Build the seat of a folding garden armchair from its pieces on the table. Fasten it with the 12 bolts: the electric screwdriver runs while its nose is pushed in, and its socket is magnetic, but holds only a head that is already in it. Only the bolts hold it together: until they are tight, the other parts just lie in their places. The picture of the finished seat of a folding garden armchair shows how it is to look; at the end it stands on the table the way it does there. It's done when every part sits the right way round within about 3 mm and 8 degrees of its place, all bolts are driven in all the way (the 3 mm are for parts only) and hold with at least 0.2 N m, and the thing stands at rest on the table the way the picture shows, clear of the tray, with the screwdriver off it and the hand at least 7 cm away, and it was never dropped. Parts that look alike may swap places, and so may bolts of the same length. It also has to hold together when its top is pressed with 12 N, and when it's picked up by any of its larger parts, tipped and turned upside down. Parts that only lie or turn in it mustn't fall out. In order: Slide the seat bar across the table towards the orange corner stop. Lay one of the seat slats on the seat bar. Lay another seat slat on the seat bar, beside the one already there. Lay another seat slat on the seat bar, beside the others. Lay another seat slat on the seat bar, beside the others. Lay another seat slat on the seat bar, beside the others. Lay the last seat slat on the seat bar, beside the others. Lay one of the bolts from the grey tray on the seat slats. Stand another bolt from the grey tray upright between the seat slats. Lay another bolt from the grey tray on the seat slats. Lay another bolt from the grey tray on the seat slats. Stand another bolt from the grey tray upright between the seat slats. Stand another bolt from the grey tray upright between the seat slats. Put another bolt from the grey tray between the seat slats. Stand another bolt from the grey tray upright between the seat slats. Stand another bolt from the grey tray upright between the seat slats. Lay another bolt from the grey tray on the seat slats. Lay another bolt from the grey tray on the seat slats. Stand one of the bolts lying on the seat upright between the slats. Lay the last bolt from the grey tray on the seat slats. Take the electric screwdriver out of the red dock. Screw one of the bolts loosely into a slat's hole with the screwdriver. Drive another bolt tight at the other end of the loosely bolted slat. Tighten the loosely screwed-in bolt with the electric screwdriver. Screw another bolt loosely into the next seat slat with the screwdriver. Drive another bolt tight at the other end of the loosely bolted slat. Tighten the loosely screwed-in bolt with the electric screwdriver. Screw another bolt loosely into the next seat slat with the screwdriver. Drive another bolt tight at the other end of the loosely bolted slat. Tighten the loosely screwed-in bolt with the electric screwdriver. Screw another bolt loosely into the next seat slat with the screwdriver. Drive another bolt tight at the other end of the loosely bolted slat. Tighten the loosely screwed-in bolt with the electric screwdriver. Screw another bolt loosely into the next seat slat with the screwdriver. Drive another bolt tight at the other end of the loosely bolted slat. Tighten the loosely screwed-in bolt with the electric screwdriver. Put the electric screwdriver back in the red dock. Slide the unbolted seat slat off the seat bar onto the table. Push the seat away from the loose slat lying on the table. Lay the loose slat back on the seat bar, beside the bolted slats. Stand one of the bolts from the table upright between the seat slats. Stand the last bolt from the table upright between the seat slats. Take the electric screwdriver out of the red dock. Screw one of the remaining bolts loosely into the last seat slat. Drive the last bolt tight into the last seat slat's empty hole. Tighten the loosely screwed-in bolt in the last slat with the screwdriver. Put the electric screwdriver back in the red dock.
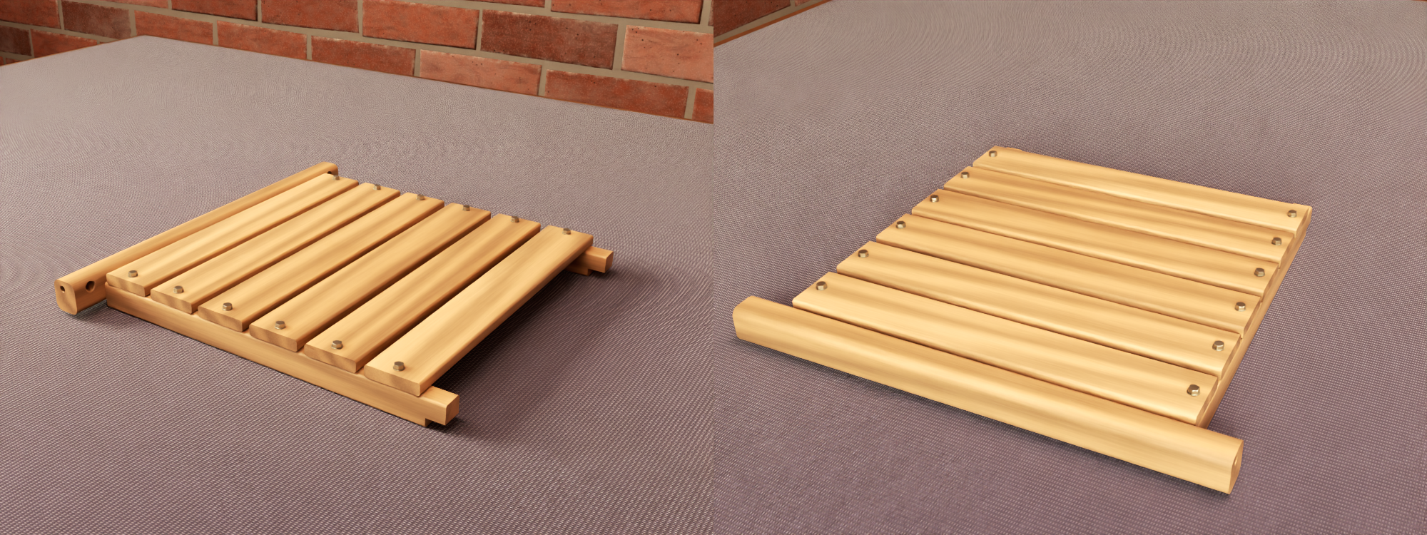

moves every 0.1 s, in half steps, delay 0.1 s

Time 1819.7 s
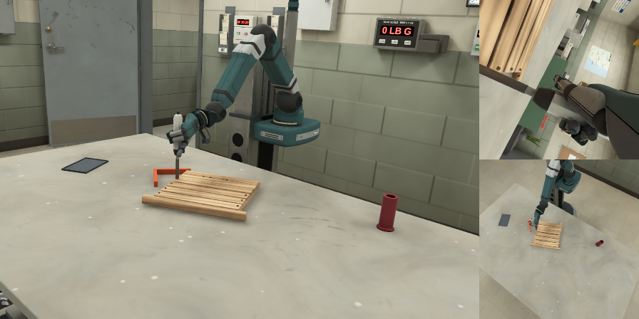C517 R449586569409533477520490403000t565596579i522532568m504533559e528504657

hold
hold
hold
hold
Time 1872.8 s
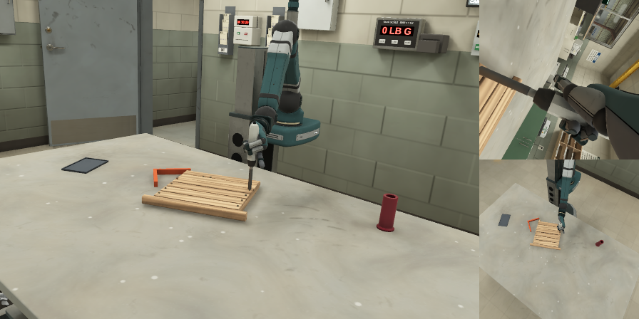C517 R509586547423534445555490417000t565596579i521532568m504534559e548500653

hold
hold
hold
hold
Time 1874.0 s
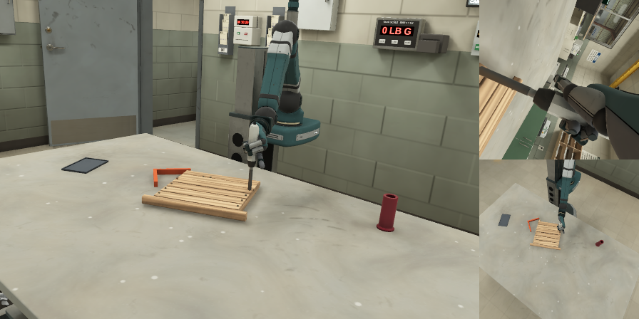C517 R509587547423534445555490417000t565596579i521532568m504534559e548500653

R498510500
hold
hold
hold
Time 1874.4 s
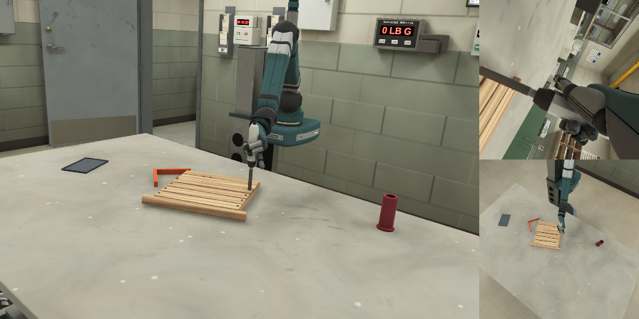C517 R509587547423534445555490417000t565596579i521532568m504534559e548500653

hold
hold
hold
hold
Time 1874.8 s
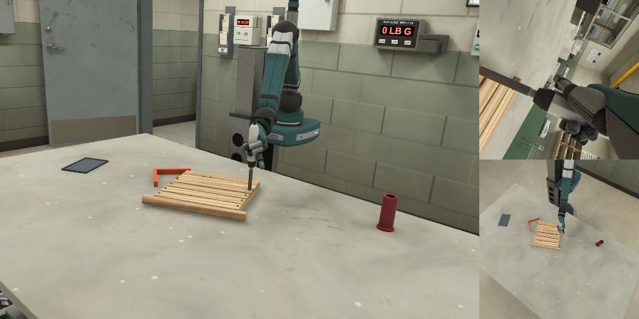C517 R509587547423534445555490417000t565596579i521532568m504534559e548500653

hold
hold
hold
R500510502
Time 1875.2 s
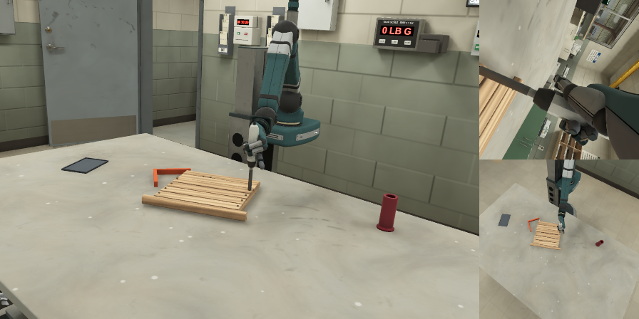C517 R509587547423534445555490417000t565596579i521532568m504534559e548500653

hold
hold
R498508500
hold
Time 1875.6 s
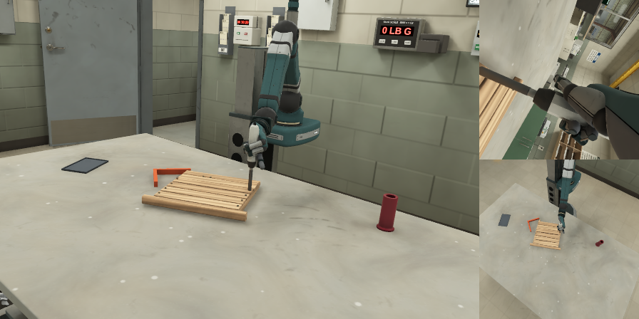C517 R509587547423534445555490417000t565596579i521532568m504534559e548500652

hold
R498510502
hold
hold
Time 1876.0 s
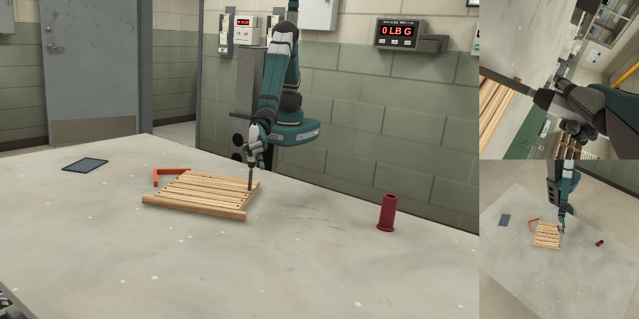C517 R509588547423534445555490417000t565596579i521532568m504534559e548500652

hold
R500510500
R498510500
hold
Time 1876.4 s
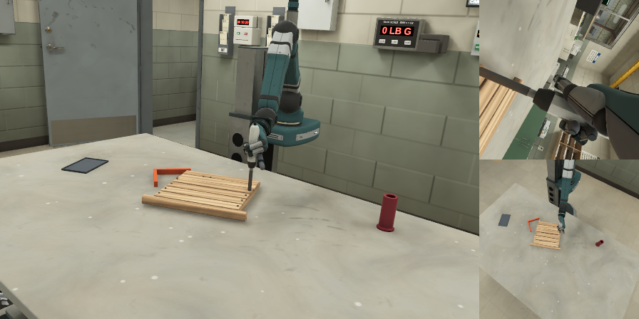C517 R510588547424534445555490417000t565595579i521532568m504534559e548500652

hold
hold
hold
hold
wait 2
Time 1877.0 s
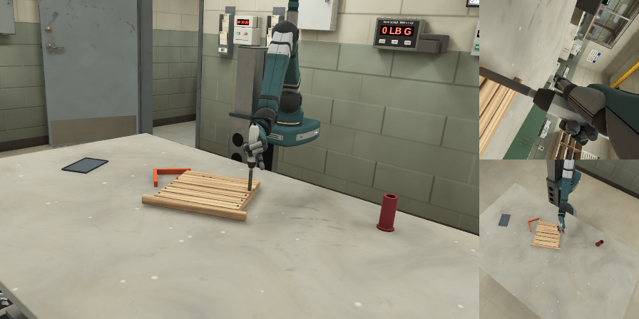C517 R509588547424534445555490417000t565595579i521532568m504534559e548500652

hold
hold
hold
hold
hold
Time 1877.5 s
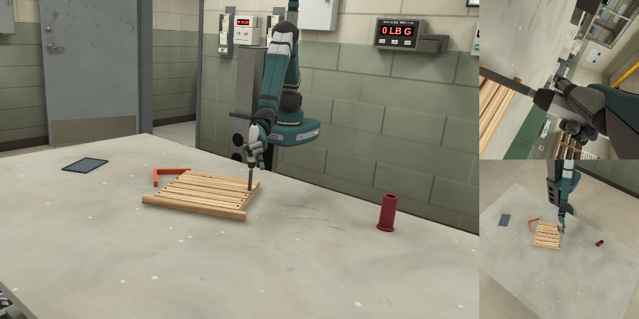C517 R509588547424534445555490417000t565596579i521532568m504534559e548500652

hold
hold
hold
hold
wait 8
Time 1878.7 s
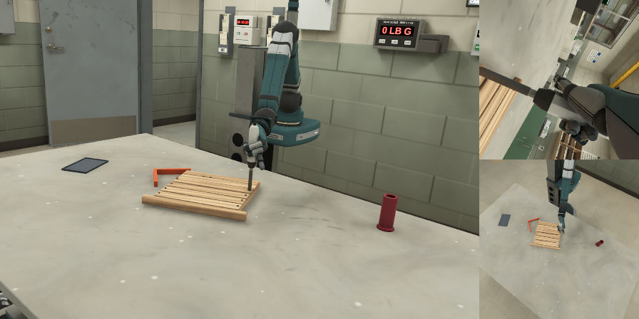C517 R509588547424534445555490417000t565596579i521532568m504534559e548500652

hold
hold
hold
hold
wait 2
